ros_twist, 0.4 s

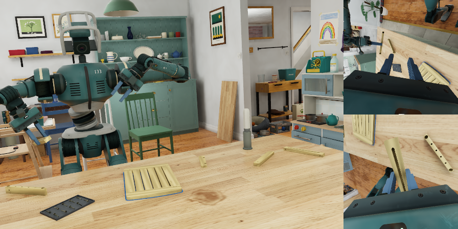R 462 -241 192, 0 45 -89, 35 -84 -42, 27. L 381 98 322, 0 -71 -71, 0 71 -71, 38. Base. Camera 1765 -182 447, -92 36 -16, 37 92 -8

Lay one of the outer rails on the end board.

right_twist: {linear: {x: -0.038, y: 0.217, z: 0.077}, angular: {x: 0.35, y: 0.20, z: -0.34}}
right_gripper: {position: 0.000}
left_twist: {linear: {x: 0.003, y: -0.050, z: 0.012}, angular: {x: 0.00, y: 0.00, z: 0.00}}
left_gripper: {position: 0.038}
cmd_vel: {linear: {x: 0.000, y: 0.000}, angular: {z: 0.000}}
